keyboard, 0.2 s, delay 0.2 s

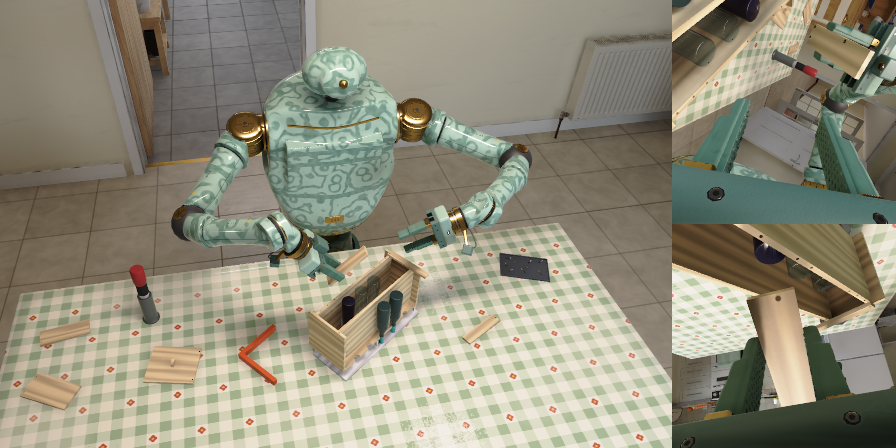R 15 1046 994, 69 72 11, -18 3 98, 32. L 190 1025 1078, -91 38 -16, -35 -92 -19, 54. Base. Camera 1318, 1 67 74, 100 -1 0

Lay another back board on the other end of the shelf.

R> a10 f13 s16 i4 e11 j11 x31 L> d37 f23 s13 k6 e6 l10
